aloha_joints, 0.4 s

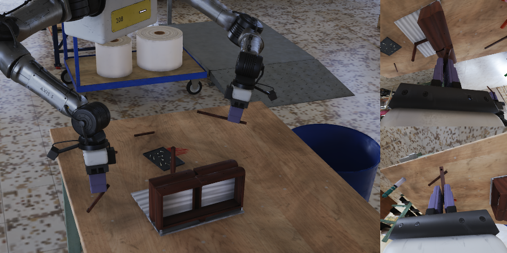R joints 103 79 -130 90 81 -55 -32, 463 -603 359, 19 -13 -97, -72 66 -23, 8. L joints 63 11 -75 79 73 -82 -86, 531 -51 346, -9 -25 -96, 51 -84 18, 7. Torso joints 571. Base. Camera 1321 -1506 1174, -49 74 -46, 83 56 2
[1.103, 0.184, -1.313, 1.376, 1.278, -1.434, -1.508, 0.08, 1.801, 1.381, -2.260, 1.574, 1.419, -0.956, -0.561, 0.08, 0.571, 0.000, 0.000, 0.000]

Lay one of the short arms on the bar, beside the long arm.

[1.048, 0.093, -1.474, 1.209, 1.139, -1.368, -1.677, 0.00, 1.791, 1.355, -2.214, 1.793, 1.420, -1.060, -0.078, 0.00, 0.575, 0.000, 0.000, 0.000]
